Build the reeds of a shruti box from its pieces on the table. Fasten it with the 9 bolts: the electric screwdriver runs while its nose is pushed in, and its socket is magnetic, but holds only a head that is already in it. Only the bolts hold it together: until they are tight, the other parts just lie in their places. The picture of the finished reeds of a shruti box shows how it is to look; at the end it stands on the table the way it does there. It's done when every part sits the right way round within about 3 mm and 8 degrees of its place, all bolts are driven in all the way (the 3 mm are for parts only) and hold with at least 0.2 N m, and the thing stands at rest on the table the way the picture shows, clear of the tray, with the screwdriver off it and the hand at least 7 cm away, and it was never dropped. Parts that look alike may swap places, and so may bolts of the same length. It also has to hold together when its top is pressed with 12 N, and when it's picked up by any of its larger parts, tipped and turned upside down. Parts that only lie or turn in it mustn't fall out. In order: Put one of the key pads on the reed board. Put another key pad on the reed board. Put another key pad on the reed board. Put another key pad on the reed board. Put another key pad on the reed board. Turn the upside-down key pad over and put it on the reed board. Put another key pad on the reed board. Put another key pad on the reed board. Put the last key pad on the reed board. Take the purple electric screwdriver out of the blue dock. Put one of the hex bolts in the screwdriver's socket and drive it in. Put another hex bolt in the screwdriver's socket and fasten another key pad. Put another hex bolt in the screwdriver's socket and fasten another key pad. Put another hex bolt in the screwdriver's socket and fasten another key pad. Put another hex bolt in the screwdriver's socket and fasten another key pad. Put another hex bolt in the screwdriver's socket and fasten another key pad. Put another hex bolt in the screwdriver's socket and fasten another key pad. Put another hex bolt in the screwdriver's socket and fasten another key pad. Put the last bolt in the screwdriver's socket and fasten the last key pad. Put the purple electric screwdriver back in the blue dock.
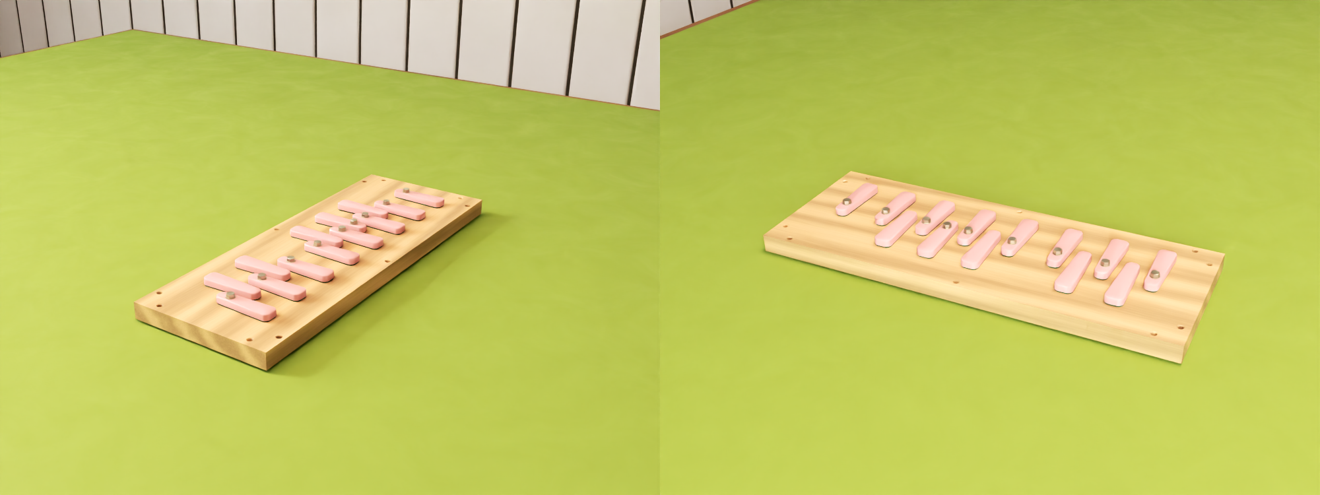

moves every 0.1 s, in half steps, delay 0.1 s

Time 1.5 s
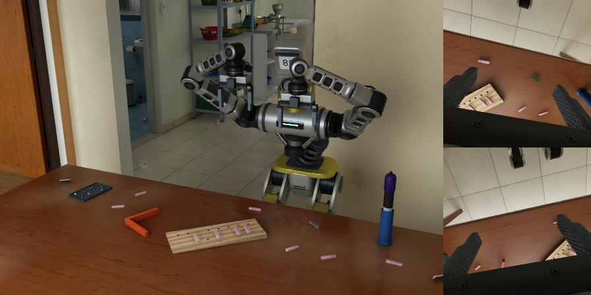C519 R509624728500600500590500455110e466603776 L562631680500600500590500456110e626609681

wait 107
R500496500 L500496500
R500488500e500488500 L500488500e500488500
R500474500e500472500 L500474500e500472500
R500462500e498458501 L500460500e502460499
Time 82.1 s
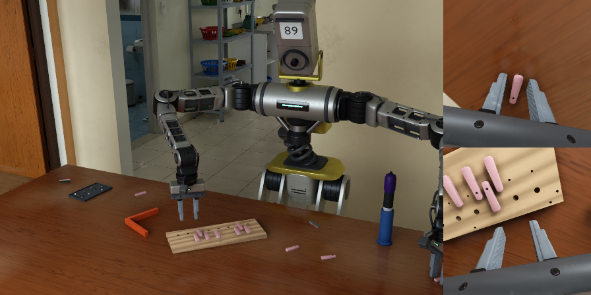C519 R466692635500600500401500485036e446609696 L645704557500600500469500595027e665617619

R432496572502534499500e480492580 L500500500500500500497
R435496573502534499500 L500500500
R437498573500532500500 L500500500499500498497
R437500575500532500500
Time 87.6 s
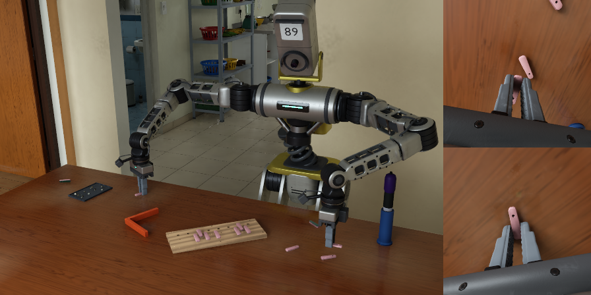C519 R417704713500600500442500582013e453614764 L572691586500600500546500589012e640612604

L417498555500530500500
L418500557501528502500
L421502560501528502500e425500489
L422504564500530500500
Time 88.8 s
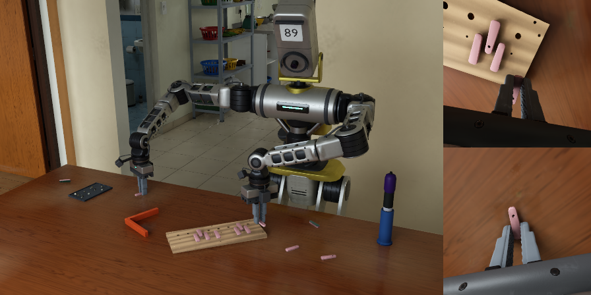C519 R417704713500600500442500582012e453615765 L524693628500600500592500540012e591617603

L462508545500518500500
L480506526500510500500
L492504510
L499502502
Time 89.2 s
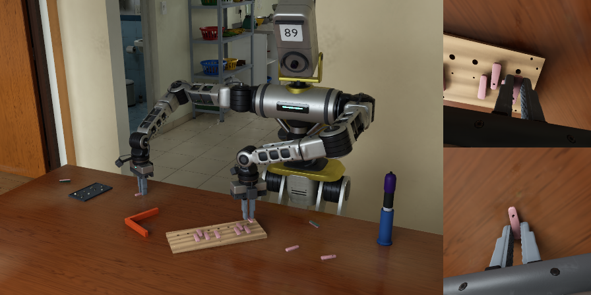C519 R417704713500600500442500582012e453615765 L517694637500600500596500529012e580619608

hold
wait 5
L500500500500502500500
hold
hold
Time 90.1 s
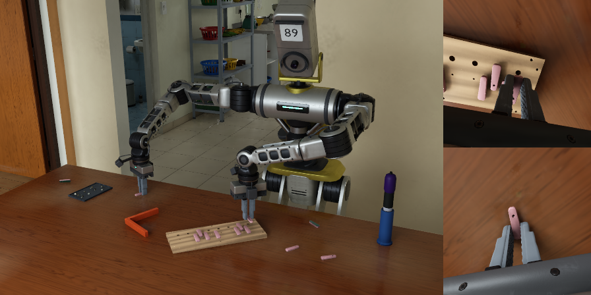C519 R417704713500600500442500582012e453615764 L517695637500600500596501529012e580619608

hold
L500504500
L500510500
L500516500
L499520502
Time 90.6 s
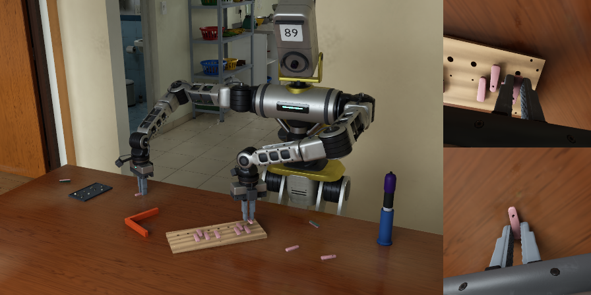C519 R417704713500600500442500582012e453615764 L517696637500600500596501528012e580619608

L499520502
L500518500
L500514500
L500510500
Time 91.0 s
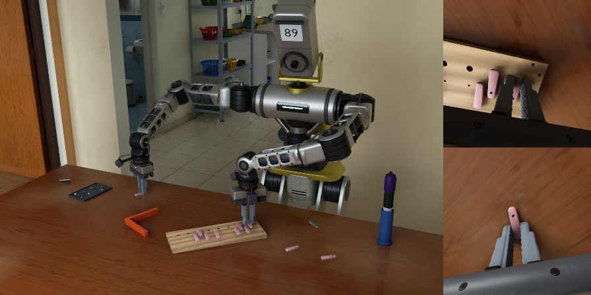C519 R417704713500600500442500582012e453615764 L517700637500600500596500528012e579622609

hold
R500502500 L500502500500500500508
hold
hold
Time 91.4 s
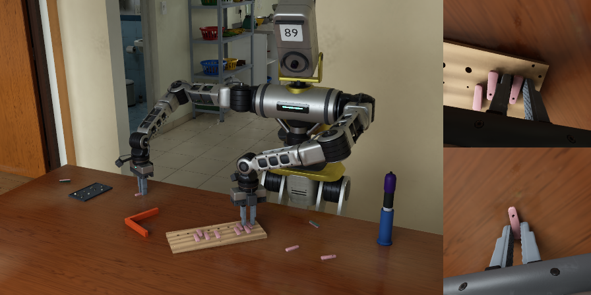C519 R417704713500600500442500582012e453615764 L517700637500600500596500528020e579622609

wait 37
R500498500 L500500500
R500492500 L500492500
R499480498 L501478498
R504466491500496500500 L505462495500496500500
R510460477500490500500 L512452484500490500500
